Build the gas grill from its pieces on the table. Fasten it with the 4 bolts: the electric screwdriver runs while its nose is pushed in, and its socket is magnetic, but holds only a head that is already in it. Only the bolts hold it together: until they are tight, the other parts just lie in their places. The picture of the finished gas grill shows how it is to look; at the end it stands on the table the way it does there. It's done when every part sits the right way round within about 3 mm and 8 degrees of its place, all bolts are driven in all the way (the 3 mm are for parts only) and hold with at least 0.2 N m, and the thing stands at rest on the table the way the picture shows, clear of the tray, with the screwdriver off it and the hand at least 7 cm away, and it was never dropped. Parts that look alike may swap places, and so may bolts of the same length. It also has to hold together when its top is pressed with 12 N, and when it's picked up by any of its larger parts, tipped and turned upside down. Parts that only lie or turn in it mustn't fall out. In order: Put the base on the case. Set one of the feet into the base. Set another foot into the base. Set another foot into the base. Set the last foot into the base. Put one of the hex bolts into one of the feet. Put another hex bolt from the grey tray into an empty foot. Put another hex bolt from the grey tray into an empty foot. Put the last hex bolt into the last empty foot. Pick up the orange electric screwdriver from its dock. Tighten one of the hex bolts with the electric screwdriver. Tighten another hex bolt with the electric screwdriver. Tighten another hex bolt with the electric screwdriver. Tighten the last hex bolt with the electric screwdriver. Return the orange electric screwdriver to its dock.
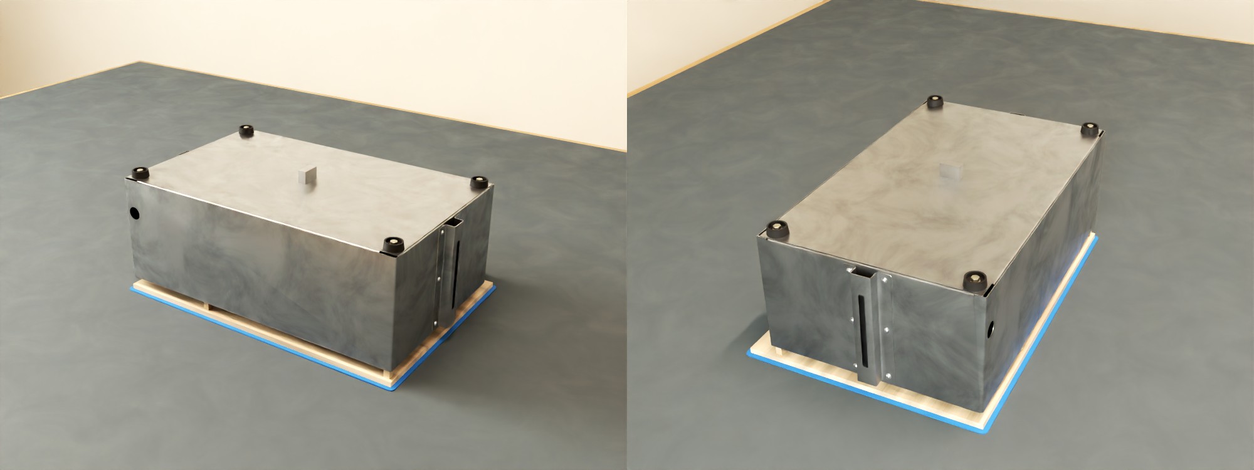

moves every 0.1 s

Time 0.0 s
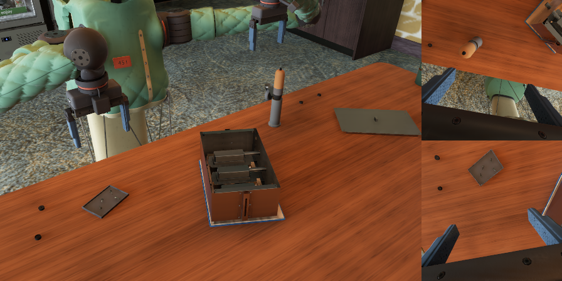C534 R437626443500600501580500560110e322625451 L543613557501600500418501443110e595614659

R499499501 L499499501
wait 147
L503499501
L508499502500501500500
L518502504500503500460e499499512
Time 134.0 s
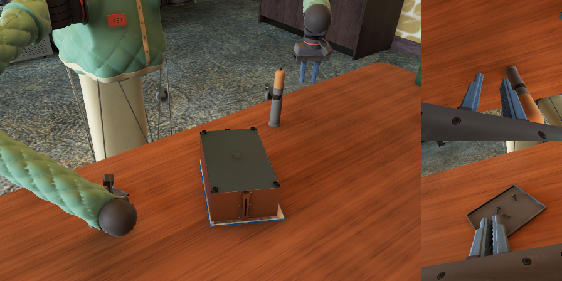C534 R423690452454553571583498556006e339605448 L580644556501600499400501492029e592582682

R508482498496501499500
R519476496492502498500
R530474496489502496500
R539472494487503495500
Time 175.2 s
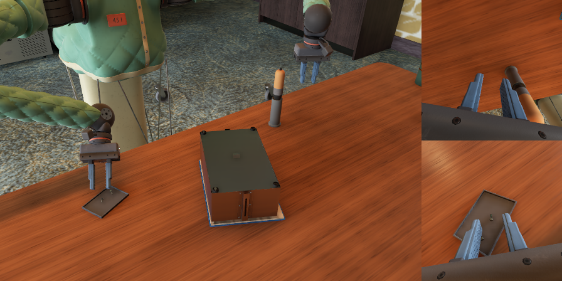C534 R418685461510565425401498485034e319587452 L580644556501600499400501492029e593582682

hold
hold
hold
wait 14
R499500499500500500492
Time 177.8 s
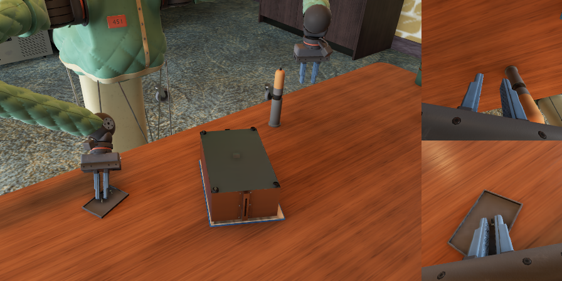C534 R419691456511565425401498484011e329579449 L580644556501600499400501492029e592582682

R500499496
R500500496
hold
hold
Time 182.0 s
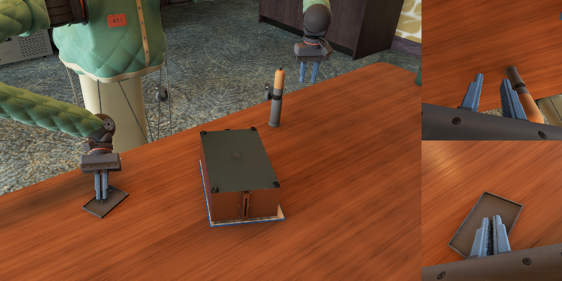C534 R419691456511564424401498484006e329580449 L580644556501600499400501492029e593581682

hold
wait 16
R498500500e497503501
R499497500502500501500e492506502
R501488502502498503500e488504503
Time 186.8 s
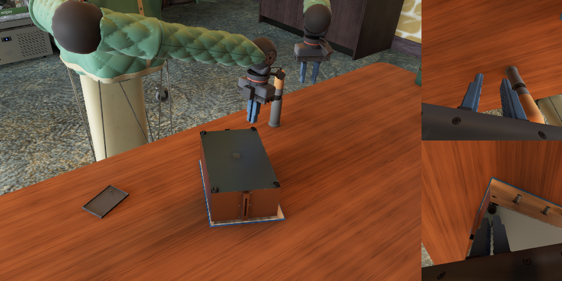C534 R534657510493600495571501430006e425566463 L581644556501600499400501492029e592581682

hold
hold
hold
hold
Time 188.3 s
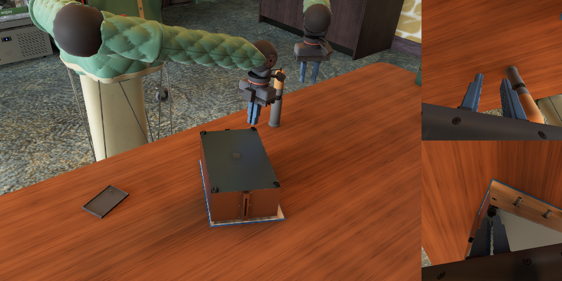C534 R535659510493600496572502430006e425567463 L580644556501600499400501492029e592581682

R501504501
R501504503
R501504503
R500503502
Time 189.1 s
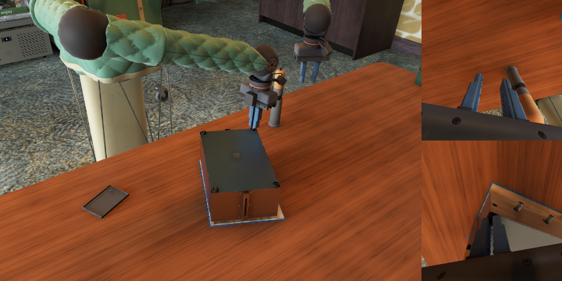C534 R536662511493600495572502431006e427569464 L580644556501600499400501492029e592581682

R498501499
hold
R497501499
hold
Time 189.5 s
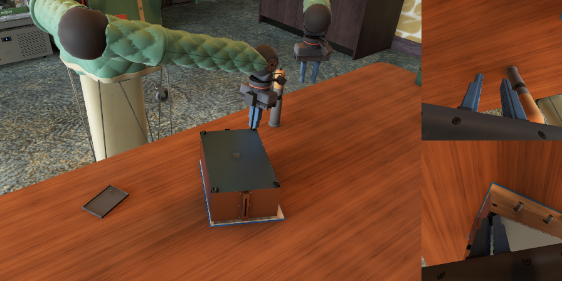C534 R536662511493600495572502431006e427569463 L580644556501600499400501492029e592581682

hold
R498501499
hold
hold
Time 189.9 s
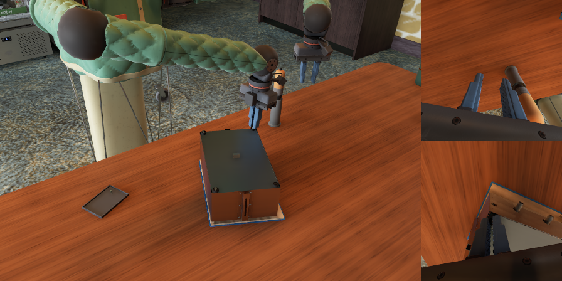C534 R536662511493600495572502431006e427569463 L580644556501600499400501492029e592581682

hold
hold
hold
R498500499
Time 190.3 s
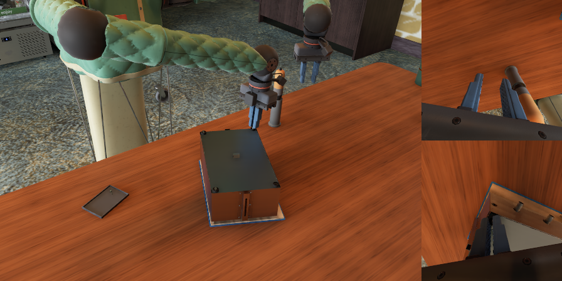C534 R536662511493600495572502431006e427569463 L580644556501600499400501492029e593581682

R497498499
R496494499
R496490499
R496488499
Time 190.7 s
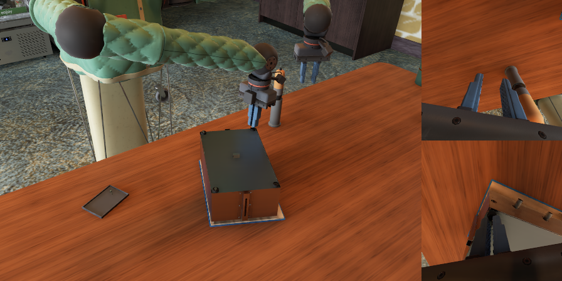C534 R535660510493600495572502431006e426568463 L580644556501600499400501492029e592581682

R497490499
R498493499
hold
hold
hold
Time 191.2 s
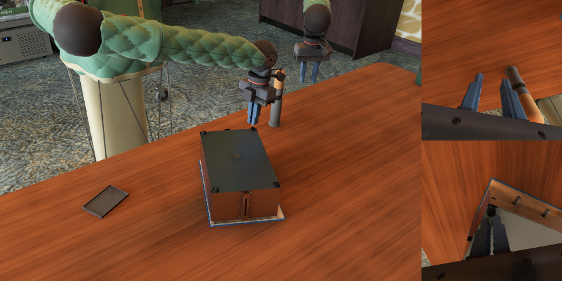C534 R535658510493600495572502431006e425567463 L581644556501600499400501492029e592581682

hold
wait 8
R499500501
R500502501501501500500
R501504501
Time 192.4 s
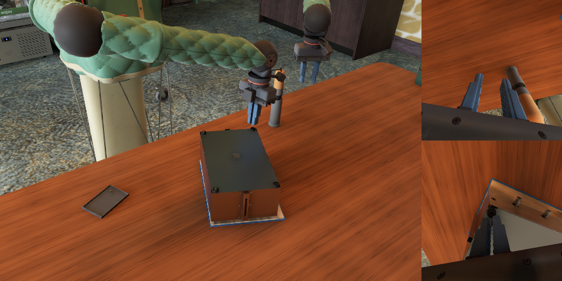C534 R535659510492600495572502431006e425568463 L580644556501600499400501492029e592581682

R501505501
R501505502
R500503502
R499502501
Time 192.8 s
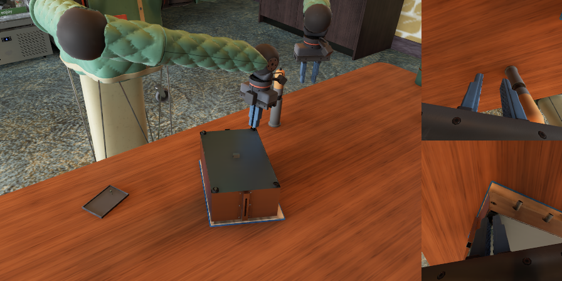C534 R536661510492600496572502430006e427569463 L581644556501600499400501492029e592581682

R499501501
R499501501
R498501500
R498501500
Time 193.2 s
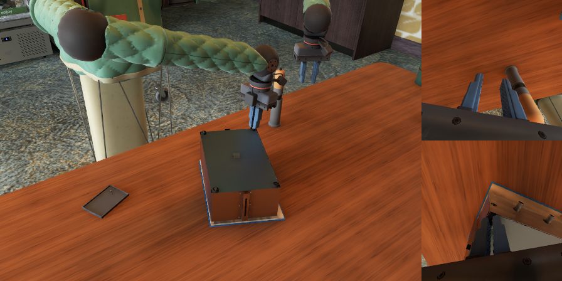C534 R536662510493600496572502430006e427570463 L580644556501600499400501492029e592581682

R498501499
hold
R497501500
hold
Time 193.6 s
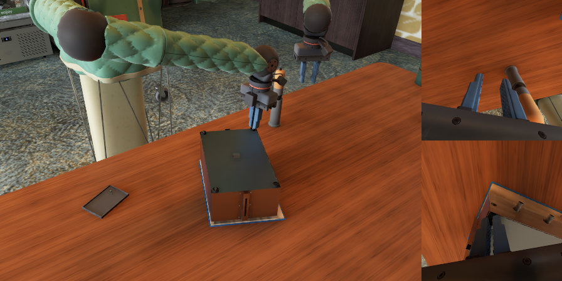C534 R536662510493600496572502430006e427570463 L580644556501600499400501492029e592581682

R498502499
hold
hold
hold
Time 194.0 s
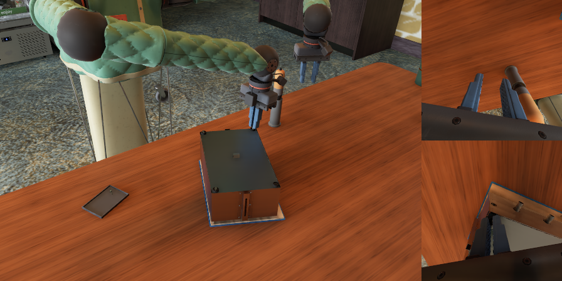C534 R536662510493600496572502431006e427570463 L580644556501600499400501492029e592581682

hold
hold
R498501499
R497500499
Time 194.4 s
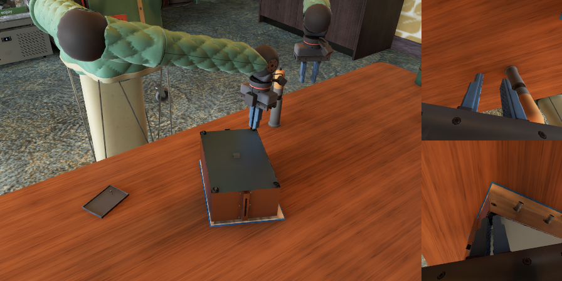C534 R536662510493600496572502431006e427570463 L580644556501600499400501492029e592581682

R496498498
R495494497
R495490498
R496488499e502496502
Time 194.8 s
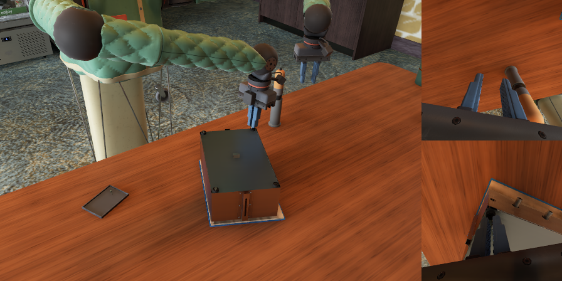C534 R535660509492600496572502430006e425569462 L580644556501600499400501492029e592581682

R497491500
R499494500
hold
hold
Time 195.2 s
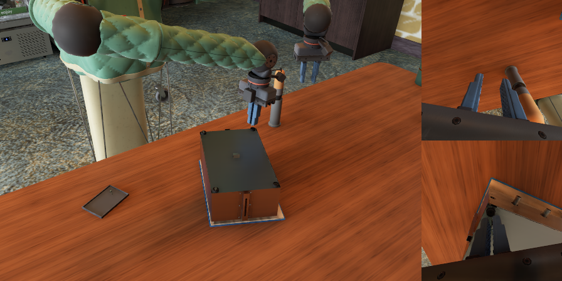C534 R535658509492600496572502430006e425567463 L581644556501600499400501492029e592581682

hold
hold
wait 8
R499500501
R501503502
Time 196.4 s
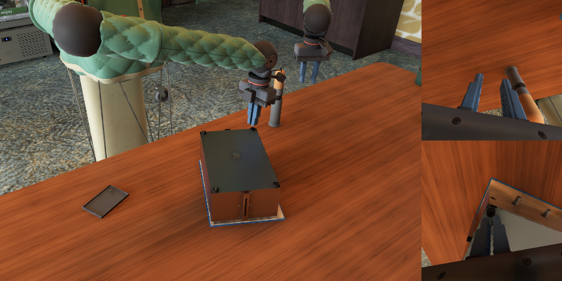C534 R535659509492600496572502430006e425567463 L580644556501600499400501492029e592581682

R501504503
R501504503
R501503502
R500503502
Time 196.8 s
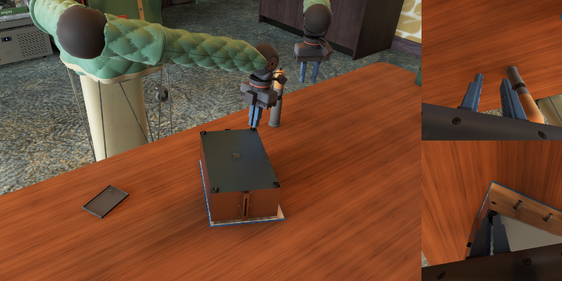C534 R536661510492600496572502430006e426569463 L581644556501600499400501492029e592581682

R499502501
R499501501
R499501501
hold
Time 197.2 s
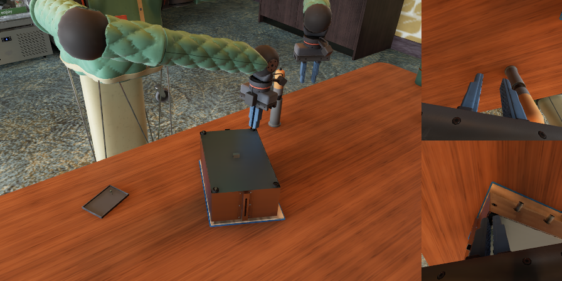C534 R536662511492600496572502430006e427569463 L580644556501600499400501492029e592581682

hold
R499499499
R498500499
R497500500
R497500500
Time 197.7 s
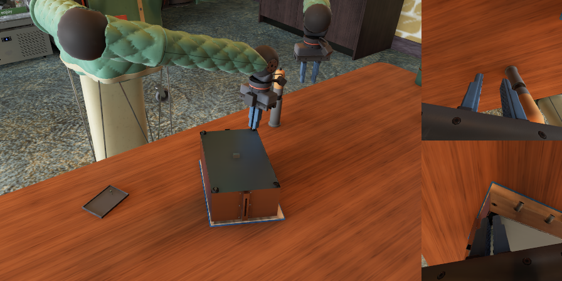C534 R536662510492600496572502430006e427569463 L581644556501600499400501492029e592581682

hold
hold
R499498500
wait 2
R498499500
R498499500499500500500
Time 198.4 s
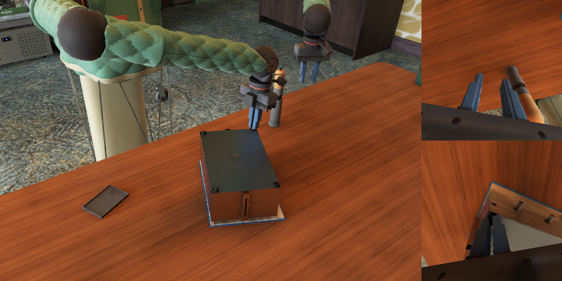C534 R536663510492600496572502430006e427570463 L580644556501600499400501492029e592581682

R498500501497500502500
R499500502495499505500
R500500502494500506500
R500500502493500507500
